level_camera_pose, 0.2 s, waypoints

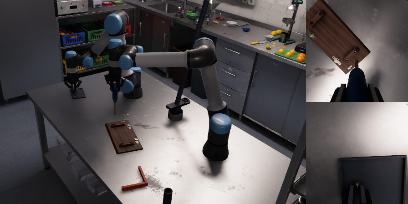R -537 1103 2057, 1 100 -1, 95 0 30, 7. L -182 859 1646, -1 100 -1, -92 -1 39, 32. Camera 1892, 3 50 87, 100 -5 0
R366776764501600499595500530007 L455715662499600499408499539032

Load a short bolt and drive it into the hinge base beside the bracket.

R366776764501600499595500530008 L455715662499600499408499538023
